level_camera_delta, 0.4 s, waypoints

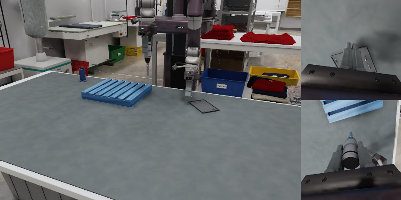R -15 249 1262, -1 100 1, 47 0 88, 33. L 195 476 1229, -12 92 -36, 29 38 88, 2. Base. Camera 532, 0 38 92, 100 0 0

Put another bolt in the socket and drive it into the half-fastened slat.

R500500500500500500467 L475490505473539493499 B500500500
